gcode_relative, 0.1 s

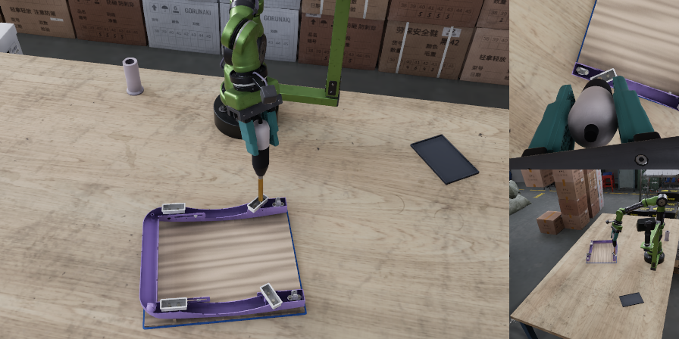R 323 98 220, 23 23 -95, 71 -71 0, 38. Camera 1114 230 961, -69 -13 -71, -18 98 0

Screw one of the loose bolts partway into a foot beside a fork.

G91 G1 X0.0 Y0.0 Z0.0 A0.0 B0.0 C0.0 S0.5
